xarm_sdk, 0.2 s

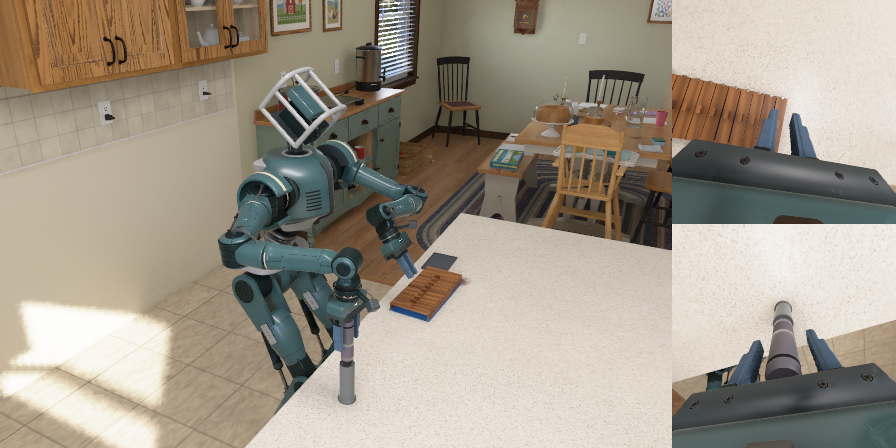R 476 -478 182, -1 0 -100, -8 -100 0, 60. L 460 -24 154, 58 -2 -81, -4 -100 -1, 18. Base. Camera 1035 -1514 985, -45 80 -39, 87 49 0
right.set_servo_cartesian([475.7, -478.1, 182.5, 179.8, 0.5, -4.7])
right.set_gripper_position(465)
left.set_servo_cartesian([460.3, -24.5, 153.6, -179.6, -35.7, -2.7])
left.set_gripper_position(138)
base.move(0.0, 0.0, 0.0)

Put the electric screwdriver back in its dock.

right.set_servo_cartesian([475.5, -477.4, 194.3, 179.8, 0.5, -4.6])
left.set_servo_cartesian([460.2, -24.3, 153.5, -179.6, -35.7, -2.7])
base.move(0.0, 0.1, 0.0)
